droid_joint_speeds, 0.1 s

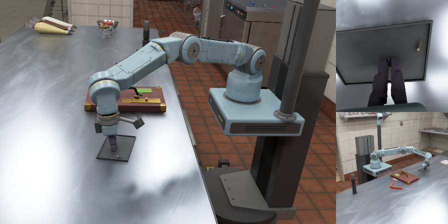R joints -35 71 5 39 -26 91 15, 606 429 16, -14 2 -99, 9 100 0, 6. Torso joints 431. Base. Camera 579 1364 586, -13 -89 -43, -99 11 7

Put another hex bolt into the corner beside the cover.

[0.00, -0.06, -0.01, 0.00, -0.02, 0.07, -0.03, 1.00, 0.000, 0.000, 0.000, 0.00]
